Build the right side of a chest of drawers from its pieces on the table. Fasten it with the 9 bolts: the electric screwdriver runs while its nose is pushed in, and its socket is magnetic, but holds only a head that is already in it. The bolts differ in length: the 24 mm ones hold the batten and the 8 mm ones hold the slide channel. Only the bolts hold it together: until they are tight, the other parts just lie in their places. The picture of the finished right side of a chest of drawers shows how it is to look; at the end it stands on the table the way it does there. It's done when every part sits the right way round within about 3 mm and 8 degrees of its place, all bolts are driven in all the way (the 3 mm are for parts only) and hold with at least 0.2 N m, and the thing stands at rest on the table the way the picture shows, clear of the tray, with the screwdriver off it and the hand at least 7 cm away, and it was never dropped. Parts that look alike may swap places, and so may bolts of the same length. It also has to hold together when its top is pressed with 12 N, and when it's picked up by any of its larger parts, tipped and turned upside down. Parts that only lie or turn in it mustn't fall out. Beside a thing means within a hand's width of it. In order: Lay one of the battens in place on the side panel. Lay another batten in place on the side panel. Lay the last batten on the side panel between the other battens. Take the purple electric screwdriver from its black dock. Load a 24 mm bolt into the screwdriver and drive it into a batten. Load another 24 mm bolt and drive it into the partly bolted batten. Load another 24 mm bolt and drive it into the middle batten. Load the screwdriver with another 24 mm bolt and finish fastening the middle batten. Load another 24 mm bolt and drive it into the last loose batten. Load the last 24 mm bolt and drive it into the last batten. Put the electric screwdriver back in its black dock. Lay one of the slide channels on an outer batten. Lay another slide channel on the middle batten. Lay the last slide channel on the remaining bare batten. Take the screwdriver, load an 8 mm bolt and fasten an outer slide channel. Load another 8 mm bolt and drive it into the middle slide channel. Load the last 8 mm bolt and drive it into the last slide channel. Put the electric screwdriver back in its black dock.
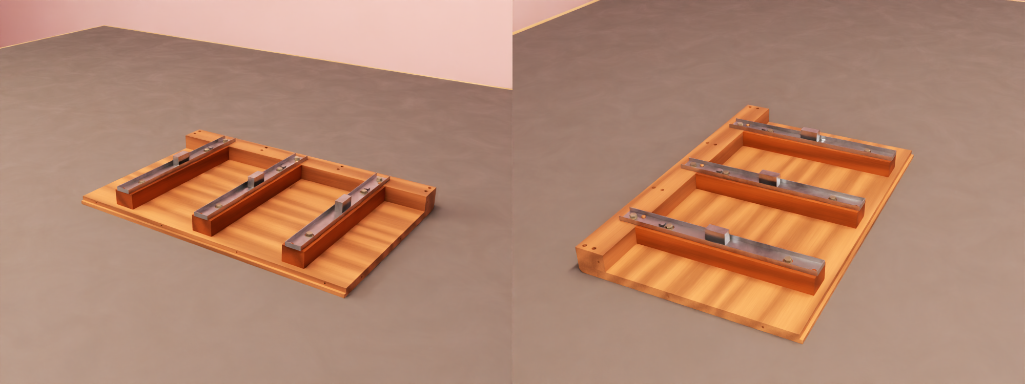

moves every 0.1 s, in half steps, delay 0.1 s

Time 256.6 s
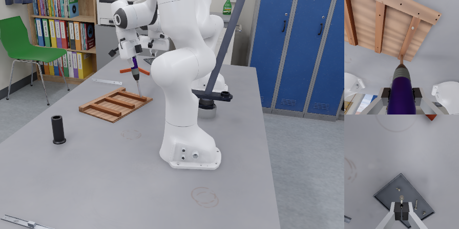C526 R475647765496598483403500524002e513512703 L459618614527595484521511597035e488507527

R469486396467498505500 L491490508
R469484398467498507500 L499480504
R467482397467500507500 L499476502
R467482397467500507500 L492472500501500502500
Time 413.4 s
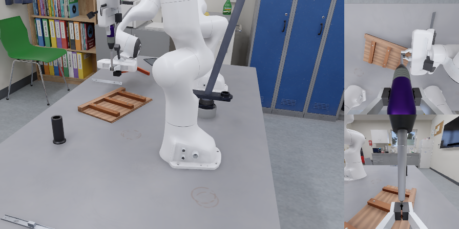C526 R431626621480496402402500520002e501541726 L432583622501600499520501598035e490504521

R500496500518500497500 L499502498
R500498500518500497500 L499504496
R500498500513500499500 L501508498
L501512498
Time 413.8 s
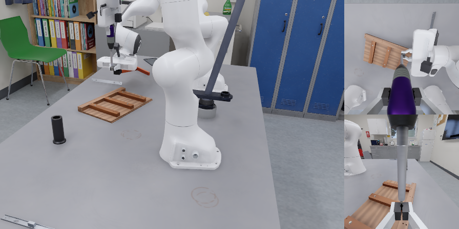C526 R431626621480508402402500520002e502534721 L431583622502600500520500598035e490504521

R500498500500500500500 L502512501
R501496498498500499500 L502510501
R501496498492500500490 L504510501
R499496498484500504500 L503506503
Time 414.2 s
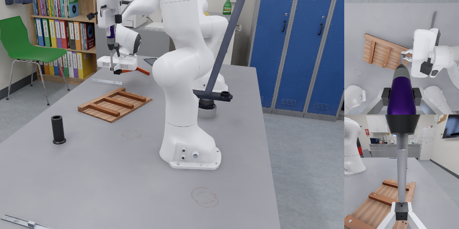C526 R432626621480508402402501520000e502534721 L432584622501600499520501598035e490504521

R498498499480500505500 L501500502
R498498499482498503500 L499492502
R498498499489498501500
R500500500496500501500
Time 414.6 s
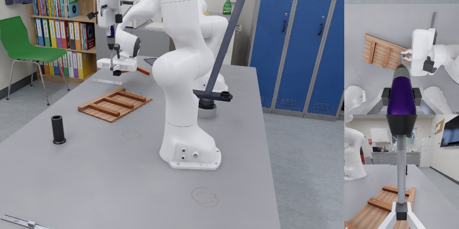C526 R431625621481496402402500519000e501540725 L432584622501600499520501598035e490504521

R500502500 L500496500
hold
hold
hold
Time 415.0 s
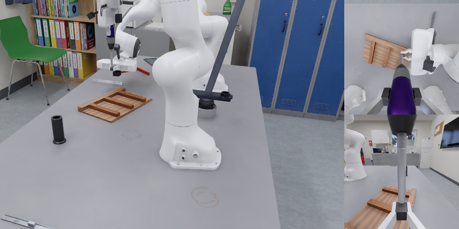C526 R431625621480495402402500520000e500541725 L432583622501600499520500598035e490504521

hold
hold
hold
hold
R500500500500500500505
